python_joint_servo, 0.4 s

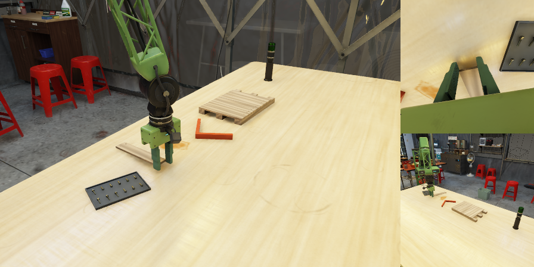R joints 6 54 110 0 17 -114, 816 -74 11, -1 0 -100, -95 -31 1, 38. Torso joints 688. Base. Camera 514 -780 506, 46 76 -45, 85 -52 0
arm.servo_j([0.098, 0.938, 1.914, 0.001, 0.290, -1.987])
arm.gripper.move(0.038)
torso.move(0.688)
base.move(0.000, 0.000, 0.000)

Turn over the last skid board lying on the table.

arm.servo_j([0.098, 0.943, 1.913, 0.006, 0.285, -1.991])
arm.gripper.move(0.034)
